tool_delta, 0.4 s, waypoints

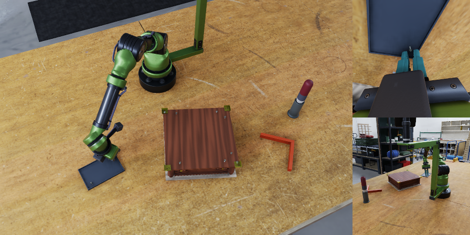R -239 1073 593, 4 96 29, -89 -9 44, 12. Camera 1097, 1 81 58, 100 -1 0

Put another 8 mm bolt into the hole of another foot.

R501500505
